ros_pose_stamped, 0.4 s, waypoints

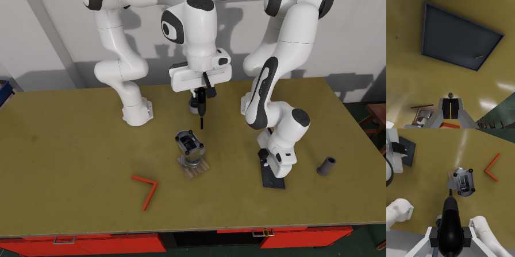R 390 17 431, 0 0 -100, 26 -97 0, 32. L 478 286 103, 0 -22 -98, 98 17 -4, 2. Camera 969 -6 884, -67 -2 -74, 2 100 -4
right_pose: {position: {x: 0.3898, y: 0.0171, z: 0.4310}, orientation: {x: 0.991, y: 0.132, z: 0.001, w: 0.002}}
right_gripper: {position: 0.0322}
left_pose: {position: {x: 0.4776, y: 0.2861, z: 0.1034}, orientation: {x: 0.638, y: 0.762, z: -0.086, w: 0.070}}
left_gripper: {position: 0.0017}

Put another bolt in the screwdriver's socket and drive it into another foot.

right_pose: {position: {x: 0.3934, y: 0.0287, z: 0.4333}, orientation: {x: 0.991, y: 0.132, z: 0.001, w: 0.001}}
right_gripper: {position: 0.0004}
left_pose: {position: {x: 0.4681, y: 0.2604, z: 0.1267}, orientation: {x: 0.453, y: 0.874, z: -0.159, w: 0.080}}
left_gripper: {position: 0.0000}
